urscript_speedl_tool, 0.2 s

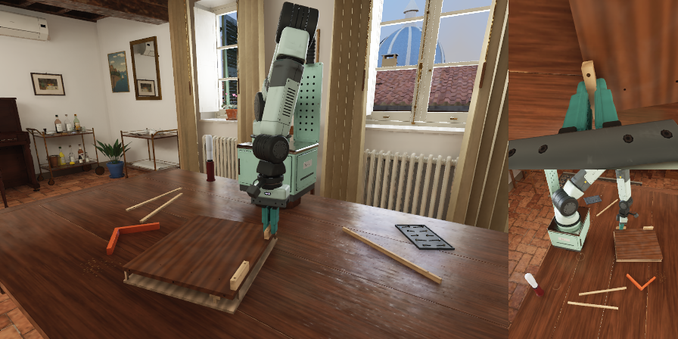R 42 343 698, 0 100 0, -93 1 36, 11. Camera 406, 0 24 97, 100 1 0

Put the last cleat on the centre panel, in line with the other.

speedl(in_tool([0.000, 0.000, 0.005, 0.00, 0.00, 0.00]), a=5)
rq_move(255)
